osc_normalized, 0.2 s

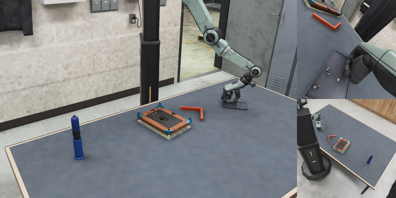R 383 -251 0, -5 -4 -100, -95 30 4, 0, tips 22 47 128, 25 63 130, 8 52 86, -14 48 76. Base. Camera -257 -1847 836, 7 89 -44, 100 -7 1

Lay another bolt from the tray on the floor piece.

[0.001, -0.005, 0.013, 0.000, 0.000, 0.000, 1.00, 0.000, 0.000, 0.000, 0.000, 0.000, 0.000, 0.000, 0.000, -0.008, 0.000, 0.003, -0.008, 0.000, 0.000, 0.000]
